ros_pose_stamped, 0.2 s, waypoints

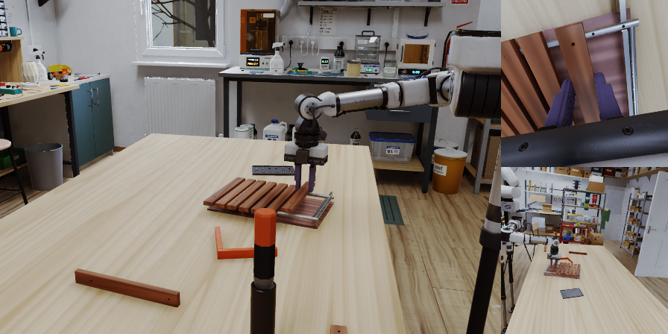R 575 -288 62, 0 1 -100, -97 23 0, 26. Base. Camera 533 957 494, 15 -94 -29, -99 -16 1
pose: {position: {x: 0.5754, y: -0.2884, z: 0.0622}, orientation: {x: -0.620, y: 0.784, z: 0.004, w: 0.002}}
gripper: {position: 0.0255}
base: {forward: 0.0000, left: 0.0000, turn_left: 0.000}

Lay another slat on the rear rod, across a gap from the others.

pose: {position: {x: 0.5754, y: -0.2884, z: 0.0582}, orientation: {x: -0.621, y: 0.784, z: 0.004, w: 0.002}}
gripper: {position: 0.0003}
base: {forward: 0.0000, left: 0.0001, turn_left: 0.000}
